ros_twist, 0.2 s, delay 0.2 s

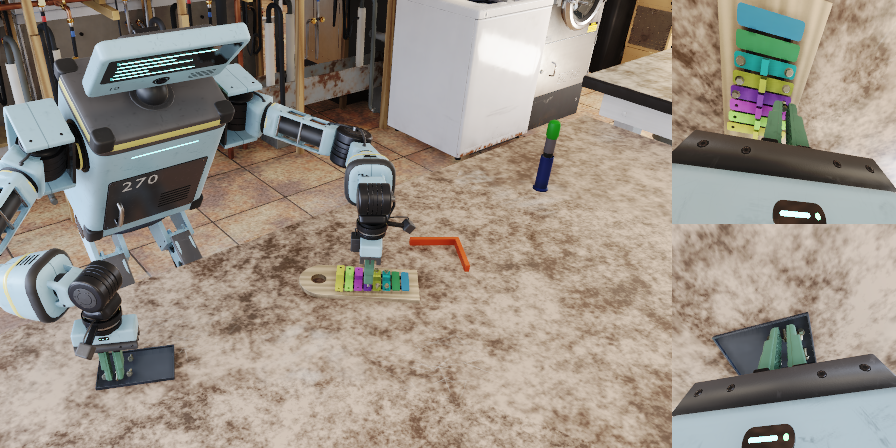R 546 -311 29, 0 0 -100, -46 -89 0, 10. L 626 267 51, 0 0 -100, 75 -66 0, 7. Base. Camera 1482 -535 915, -66 54 -53, 62 78 3

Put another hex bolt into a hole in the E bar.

right_twist: {linear: {x: -0.002, y: 0.002, z: -0.017}, angular: {x: 0.00, y: 0.00, z: 0.00}}
right_gripper: {position: 0.010}
left_twist: {linear: {x: -0.001, y: -0.002, z: -0.016}, angular: {x: 0.00, y: 0.00, z: 0.00}}
left_gripper: {position: 0.000}
cmd_vel: {linear: {x: 0.000, y: 0.000}, angular: {z: 0.00}}
